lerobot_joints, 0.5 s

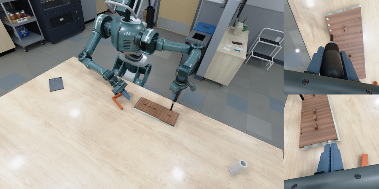R joints 57 -1 -79 82 -110 43 -18, 387 257 827, -1 81 -59, 100 1 0, 2. L joints 79 106 -76 107 -86 93 -114, 284 547 919, 0 1 -100, 91 -42 0, 32. Torso joints 320. Base. Camera 1007 639 1612, -64 -29 -71, -49 87 9
{"right_j1.pos": 57.4, "right_j2.pos": -1.5, "right_j3.pos": -79.1, "right_j4.pos": 81.8, "right_j5.pos": -109.7, "right_j6.pos": 42.7, "right_j7.pos": -17.7, "right_grip.pos": 1, "left_j1.pos": 79.5, "left_j2.pos": 106.1, "left_j3.pos": -76.4, "left_j4.pos": 106.6, "left_j5.pos": -86.3, "left_j6.pos": 92.5, "left_j7.pos": -114.1, "left_grip.pos": 30, "t1.pos": 320.5, "forward.pos": 0.0, "left.pos": 0.0, "turn_left.pos": 0.0}

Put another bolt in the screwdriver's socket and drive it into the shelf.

{"right_j1.pos": 57.4, "right_j2.pos": -1.5, "right_j3.pos": -79.1, "right_j4.pos": 81.7, "right_j5.pos": -109.7, "right_j6.pos": 42.7, "right_j7.pos": -17.7, "right_grip.pos": 0, "left_j1.pos": 79.7, "left_j2.pos": 105.9, "left_j3.pos": -76.8, "left_j4.pos": 101.0, "left_j5.pos": -82.0, "left_j6.pos": 92.7, "left_j7.pos": -119.3, "left_grip.pos": 0, "t1.pos": 320.3, "forward.pos": 0.0, "left.pos": -0.1, "turn_left.pos": 0.0}
